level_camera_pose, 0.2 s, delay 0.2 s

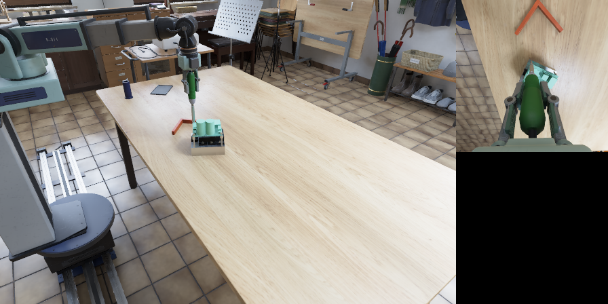R -141 424 1100, 1 100 -1, 84 -1 54, 30. Base. Camera 1428, 0 55 84, 100 -1 0
R465606525501600499584499554030 B500500500

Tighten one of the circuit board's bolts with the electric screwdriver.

R465607525501600499584499554000
